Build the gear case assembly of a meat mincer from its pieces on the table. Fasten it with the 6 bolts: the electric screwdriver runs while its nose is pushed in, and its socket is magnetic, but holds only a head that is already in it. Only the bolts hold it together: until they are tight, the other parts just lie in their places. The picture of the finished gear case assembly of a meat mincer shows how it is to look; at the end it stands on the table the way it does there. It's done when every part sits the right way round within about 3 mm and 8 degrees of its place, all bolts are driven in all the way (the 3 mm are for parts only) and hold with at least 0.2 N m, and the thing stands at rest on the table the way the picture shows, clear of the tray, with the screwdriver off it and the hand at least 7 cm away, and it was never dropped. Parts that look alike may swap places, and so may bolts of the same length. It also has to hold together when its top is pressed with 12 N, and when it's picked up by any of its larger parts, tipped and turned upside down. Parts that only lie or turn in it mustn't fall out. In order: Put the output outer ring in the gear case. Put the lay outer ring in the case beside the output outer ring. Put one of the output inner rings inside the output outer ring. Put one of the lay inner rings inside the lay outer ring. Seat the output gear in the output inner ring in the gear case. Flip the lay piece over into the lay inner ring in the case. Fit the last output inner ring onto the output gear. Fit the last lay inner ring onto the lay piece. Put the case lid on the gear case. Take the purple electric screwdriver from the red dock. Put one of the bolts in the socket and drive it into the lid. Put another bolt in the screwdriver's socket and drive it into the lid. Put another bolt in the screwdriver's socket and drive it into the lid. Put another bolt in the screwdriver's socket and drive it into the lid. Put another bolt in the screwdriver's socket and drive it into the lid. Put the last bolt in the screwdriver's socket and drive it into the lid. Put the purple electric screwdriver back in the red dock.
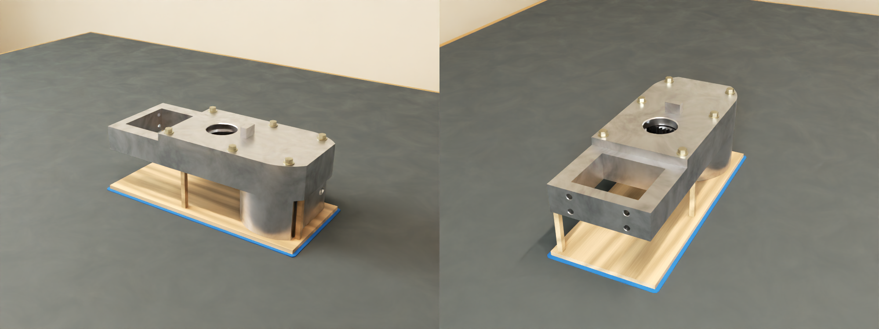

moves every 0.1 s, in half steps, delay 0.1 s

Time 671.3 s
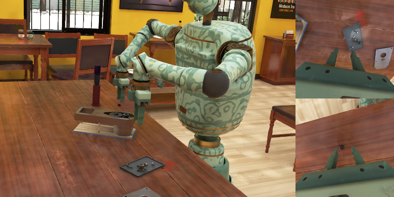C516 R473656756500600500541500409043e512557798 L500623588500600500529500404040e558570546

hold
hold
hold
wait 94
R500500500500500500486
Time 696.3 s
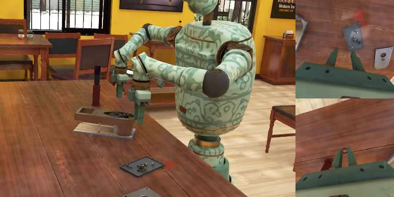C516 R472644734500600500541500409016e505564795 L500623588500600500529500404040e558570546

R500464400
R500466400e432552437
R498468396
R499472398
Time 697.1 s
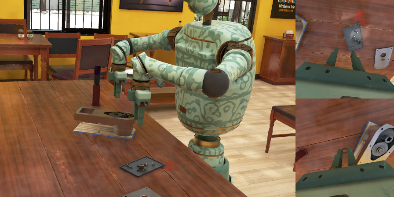C516 R471632691500600500541500409016e478582766 L500623588500600500529500404040e558570546

R498490396
R499500398
R500508404
R499516419
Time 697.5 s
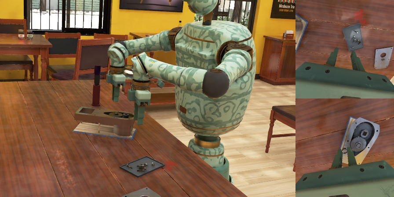C516 R471631669500600501541501409016e469583743 L500623588500600500529500404040e558570546

R501522438
R501522463e506526465
R500518484
R500510496
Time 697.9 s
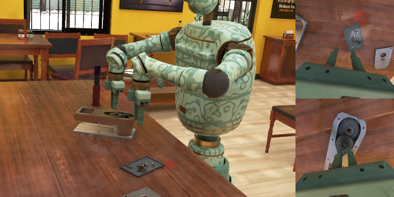C516 R471635658500600500541500409016e469587730 L500623588500600500529500404040e558570546

hold
R501500502
hold
hold
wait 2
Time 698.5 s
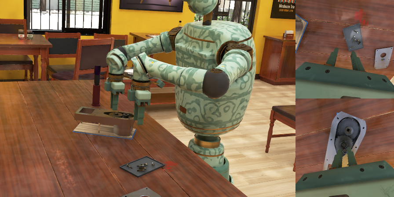C516 R471636658500600500541500409016e469588730 L500623588500600500529500404040e558570546

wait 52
R503502501497500506500
R508508502491500521500
R513512507487500530500
R514512508484500534500
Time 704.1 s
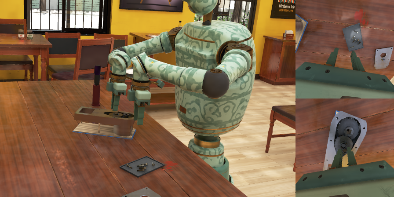C516 R472637658490599496541500409016e470590731 L500623588500600500529500404040e558570546

R512510505487500527500
R508508502492500515500
R503506501
R500504500
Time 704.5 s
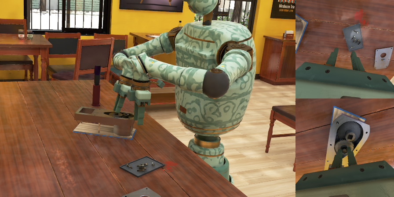C516 R474639659475596488541499409016e472594736 L500623588500600500529500404040e558570546

hold
R503502501
hold
R504500503
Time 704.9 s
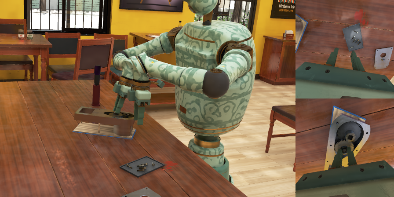C516 R474640659475596488541499409016e472594736 L500623588500600500529500404040e558570546

R504502503502500499500
hold
R503500501502500495500
R503500501503500489500
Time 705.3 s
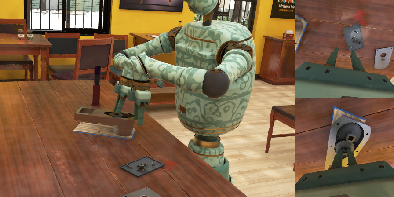C516 R474640659475596489541500409016e472594736 L500623588500600500529500404040e558570546

R502500499507500487500
R500500500507500487500
R501500502505500488500
R501500502504500486500
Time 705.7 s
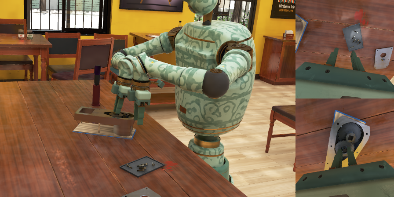C516 R474640659485599493541500409016e471593734 L500623588500600500529500404040e558570546

R500500500506500485500
R499500498507500487500
R499502498505500488500
R500502500504500491500
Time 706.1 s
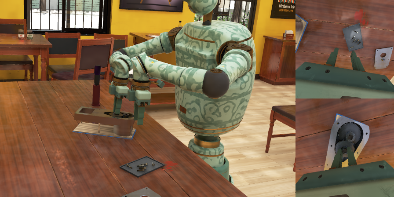C516 R474640659494600497541500409016e471592733 L500623588500600500529500404040e558570546

R500502500503500494500
hold
hold
hold
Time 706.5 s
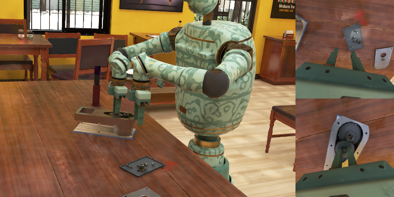C516 R474641659498600499541500409016e470591731 L500623588500600500529500404040e558570546

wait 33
R501500502
hold
R500500500500500500515
R500500500500500500511
hold
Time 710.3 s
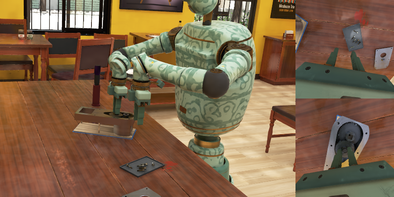C516 R474641659498600499541500409031e470591732 L500623588500600500529500404040e558570546

hold
R501498502
R501492502
R500486500
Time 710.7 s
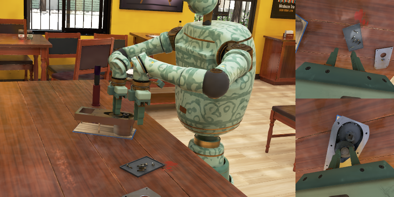C516 R474641659498600499541500409027e470591732 L500623588500600500529500404040e558570546

R500488500
hold
hold
R501500502500500500480
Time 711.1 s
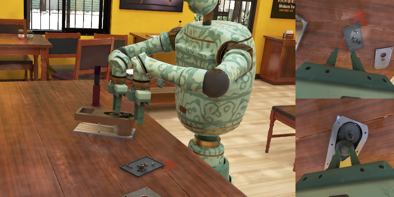C516 R474639659498600499541500409027e470590732 L500623588500600500529500404040e558570546

hold
hold
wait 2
R502502499
R502506499
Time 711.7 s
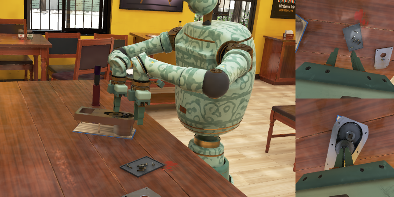C516 R474639659498600499541500409005e470590732 L500623588500600500529500404040e558570546

R500508500
R500506500
R501506502
hold
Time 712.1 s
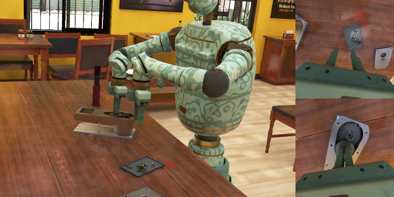C516 R474640659498600499541500409005e470591732 L500623588500600500529500404040e558570546

R501504502
R500504500
hold
hold
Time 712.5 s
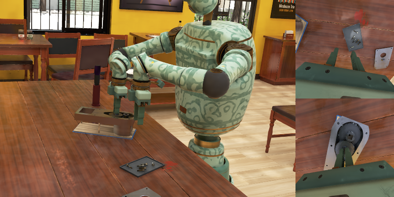C516 R474641659498600499541500409005e470591732 L500623588500600500529500404040e558570546

hold
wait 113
R501498502 L500496491500504500500
R501492502e500502500 L501494477500510500500
R500482500 L501492456500518500500
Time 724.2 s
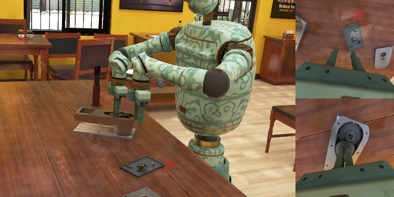C516 R474640659498600499541500409005e470591732 L500623586500600500527500404040e559570546

R502478499 L505492438500524500524
R500478500 L505496422501530502500
R500484500 L506502410500534500500
L506508406500538500500
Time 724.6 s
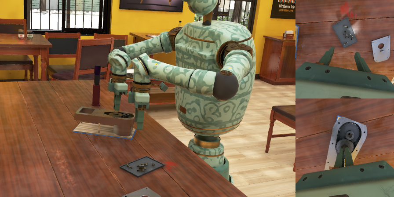C516 R474636659498600499541500409005e469589732 L500622572500600500509500400064e565571543

L505516404500540500500
L505522404498538501500
L505528404498538501500
R501498502 L505532404498540501500
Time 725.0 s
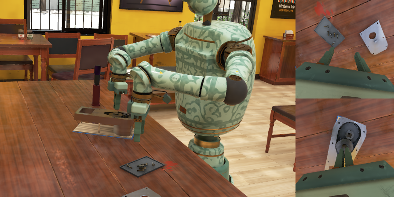C516 R474636659498600499541500409005e469588731 L501626552500600501481501402064e572574541

L506536406498540501500
L507540408498540501500
L506544406498540501500
L503548410498540501500
